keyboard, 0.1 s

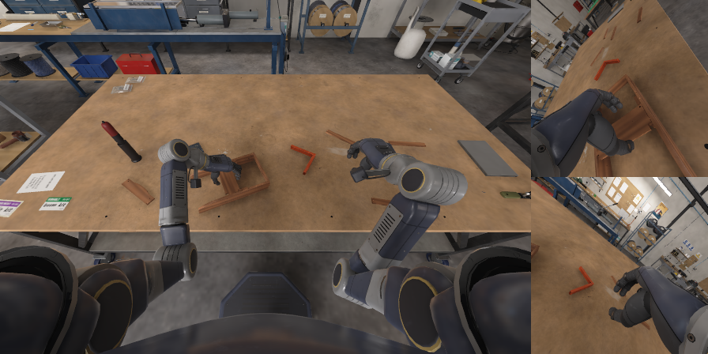R 268 414 344, -1 94 34, 0 -34 94, 30, tips 15 25 125, 24 69 126, 6 69 126, -10 40 66, -21 39 60. L -151 583 397, 1 100 7, -92 4 -39, 65, tips 15 -7 125, 24 -87 126, 6 -87 125, -10 -40 66, -22 -39 60. Base. Head 0 55. Camera 668, 0 82 57, 100 0 0

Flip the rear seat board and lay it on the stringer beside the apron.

L> a2 r3 s1 q1
